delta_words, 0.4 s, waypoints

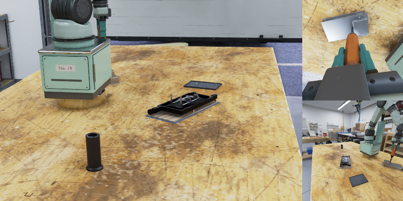R -234 350 2155, 1 100 -1, 33 -1 -95, 32. Camera 570, -1 30 95, 100 2 0

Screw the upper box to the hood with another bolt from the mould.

R left 1 away 1 close 32
